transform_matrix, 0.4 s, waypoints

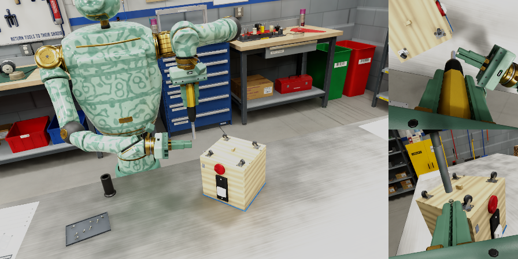R 461 210 221, 17 98 -10, 99 -17 0, 2. L 467 233 383, -2 -1 -100, 0 -100 1, 28. Base. Camera 1318 51 730, -87 19 -46, 26 96 -9
right matrix: 0.015 0.986 0.167 0.461 0.096 -0.168 0.981 0.210 0.995 0.001 -0.097 0.221; gripper: 0.002
left matrix: 1.000 0.004 -0.017 0.467 0.004 -1.000 -0.007 0.233 -0.017 0.007 -1.000 0.383; gripper: 0.028
base: 0.000 0.000 0.000

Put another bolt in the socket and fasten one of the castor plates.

right matrix: 0.016 0.986 0.167 0.461 0.094 -0.168 0.981 0.211 0.995 0.000 -0.096 0.223; gripper: 0.000
left matrix: 1.000 0.004 -0.017 0.467 0.004 -1.000 -0.007 0.233 -0.017 0.006 -1.000 0.384; gripper: 0.000
